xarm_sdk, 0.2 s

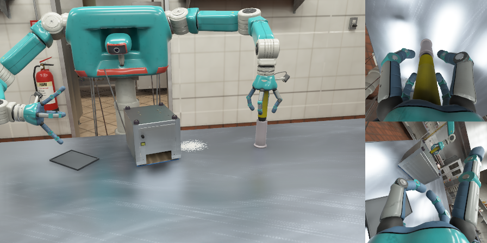R 436 -189 920, 1 99 -12, 98 2 21, 5, tips 0 -9 111, 92 0 112, 0 9 111, -96 0 109. L 477 516 909, -1 0 -100, 58 81 0, 61, tips 0 37 123, 37 0 123, 0 -37 123, -37 0 123. Base. Camera 1456 86 1229, -93 13 -33, 14 99 -2
right.set_servo_cartesian([436.3, -188.8, 919.6, 119.7, -76.1, 150.6])
right.set_gripper_position(32)
right.move_thumb(0.0, -8.9, 110.9)
right.move_index(92.0, 0.0, 112.2)
right.move_middle(0.0, 9.3, 111.4)
right.move_ring(-96.1, 0.0, 108.6)
left.set_servo_cartesian([476.7, 515.8, 909.1, -179.8, -0.3, 144.5])
left.set_gripper_position(413)
left.move_thumb(0.0, 37.5, 122.9)
left.move_index(37.1, 0.0, 123.3)
left.move_middle(0.0, -37.2, 122.8)
left.move_ring(-37.1, 0.0, 123.2)
base.move(0.0, 0.0, 0.0)

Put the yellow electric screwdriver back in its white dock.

right.set_servo_cartesian([436.5, -188.8, 919.6, 119.9, -76.2, 150.4])
right.set_gripper_position(33)
right.move_thumb(0.0, -8.8, 111.1)
right.move_index(96.0, 0.0, 108.2)
right.move_middle(0.0, 9.5, 112.0)
right.move_ring(-96.2, 0.0, 108.5)
left.set_servo_cartesian([477.5, 515.8, 924.2, -179.7, -0.3, 144.5])
left.set_gripper_position(418)
left.move_thumb(0.0, 37.8, 122.7)
left.move_index(37.5, 0.0, 123.4)
left.move_middle(0.0, -37.7, 122.7)
left.move_ring(-37.5, 0.0, 123.2)
base.move(0.1, 0.0, 0.0)
